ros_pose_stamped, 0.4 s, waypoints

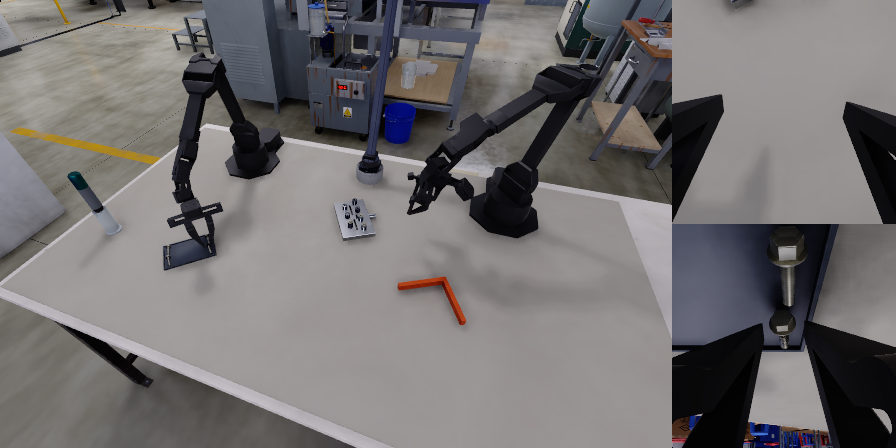R 499 -364 25, 34 36 -87, -74 68 0, 22. L 238 192 113, 1 -32 -95, -100 0 -1, 66. Camera 967 231 738, -66 -25 -71, -34 94 -2
right_pose: {position: {x: 0.4993, y: -0.3639, z: 0.0253}, orientation: {x: -0.388, y: 0.885, z: 0.102, w: 0.237}}
right_gripper: {position: 0.0224}
left_pose: {position: {x: 0.2381, y: 0.1923, z: 0.1133}, orientation: {x: 0.699, y: -0.697, z: 0.116, w: 0.110}}
left_gripper: {position: 0.0660}

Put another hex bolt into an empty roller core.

right_pose: {position: {x: 0.4990, y: -0.3639, z: 0.0209}, orientation: {x: -0.388, y: 0.885, z: 0.102, w: 0.237}}
right_gripper: {position: 0.0229}
left_pose: {position: {x: 0.2379, y: 0.1923, z: 0.1131}, orientation: {x: 0.699, y: -0.697, z: 0.116, w: 0.110}}
